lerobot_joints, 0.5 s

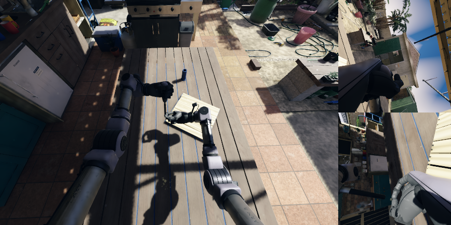R joints 28 -5 70 71 -87 51, 548 24 942, -39 90 20, 63 42 -66, 0, tips 16 40 108, 21 52 109, 5 44 67, -12 41 59, -27 39 53. L joints 58 -3 36 105 -105 28, 572 -9 1147, -76 -51 40, -51 85 11, 0, tips 35 -62 103, 21 -36 70, 5 -35 69, -11 -31 64, -26 -32 58. Torso joints 550. Base. Head 0 60. Camera 227 0 1566, 50 0 -87, 0 -100 0
{"right_j1.pos": 28.4, "right_j2.pos": -5.0, "right_j3.pos": 70.1, "right_j4.pos": 70.9, "right_j5.pos": -86.7, "right_j6.pos": 51.0, "right_grip.pos": 0, "right_thumb_x.pos": 16.0, "right_thumb_y.pos": 40.5, "right_thumb_z.pos": 107.8, "right_index_x.pos": 21.3, "right_index_y.pos": 52.2, "right_index_z.pos": 108.8, "right_middle_x.pos": 5.0, "right_middle_y.pos": 43.7, "right_middle_z.pos": 66.5, "right_ring_x.pos": -11.6, "right_ring_y.pos": 41.3, "right_ring_z.pos": 59.3, "right_little_x.pos": -27.5, "right_little_y.pos": 39.0, "right_little_z.pos": 53.0, "left_j1.pos": 58.3, "left_j2.pos": -2.7, "left_j3.pos": 35.6, "left_j4.pos": 104.7, "left_j5.pos": -104.5, "left_j6.pos": 27.8, "left_grip.pos": 0, "left_thumb_x.pos": 35.5, "left_thumb_y.pos": -61.8, "left_thumb_z.pos": 103.3, "left_index_x.pos": 20.9, "left_index_y.pos": -36.1, "left_index_z.pos": 70.0, "left_middle_x.pos": 5.0, "left_middle_y.pos": -35.2, "left_middle_z.pos": 69.2, "left_ring_x.pos": -10.6, "left_ring_y.pos": -31.4, "left_ring_z.pos": 63.8, "left_little_x.pos": -25.9, "left_little_y.pos": -32.1, "left_little_z.pos": 57.7, "t1.pos": 549.6, "forward.pos": 0.0, "left.pos": 0.0, "turn_left.pos": 0.0, "pan.pos": -0.1, "tilt.pos": 60.0}

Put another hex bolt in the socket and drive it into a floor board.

{"right_j1.pos": 29.1, "right_j2.pos": -5.2, "right_j3.pos": 70.2, "right_j4.pos": 70.8, "right_j5.pos": -86.8, "right_j6.pos": 51.9, "right_grip.pos": 0, "right_thumb_x.pos": 16.2, "right_thumb_y.pos": 42.5, "right_thumb_z.pos": 107.6, "right_index_x.pos": 21.4, "right_index_y.pos": 48.6, "right_index_z.pos": 106.1, "right_middle_x.pos": 5.0, "right_middle_y.pos": 43.7, "right_middle_z.pos": 66.6, "right_ring_x.pos": -11.7, "right_ring_y.pos": 41.2, "right_ring_z.pos": 59.3, "right_little_x.pos": -27.7, "right_little_y.pos": 38.9, "right_little_z.pos": 53.1, "left_j1.pos": 58.4, "left_j2.pos": -2.7, "left_j3.pos": 35.6, "left_j4.pos": 104.5, "left_j5.pos": -104.6, "left_j6.pos": 27.7, "left_grip.pos": 0, "left_thumb_x.pos": 34.7, "left_thumb_y.pos": -63.6, "left_thumb_z.pos": 102.9, "left_index_x.pos": 19.9, "left_index_y.pos": -44.1, "left_index_z.pos": 56.2, "left_middle_x.pos": 7.0, "left_middle_y.pos": -43.0, "left_middle_z.pos": 57.7, "left_ring_x.pos": -10.5, "left_ring_y.pos": -43.9, "left_ring_z.pos": 55.1, "left_little_x.pos": -25.9, "left_little_y.pos": -41.1, "left_little_z.pos": 48.7, "t1.pos": 549.7, "forward.pos": 0.0, "left.pos": 0.2, "turn_left.pos": 0.0, "pan.pos": -0.1, "tilt.pos": 60.0}
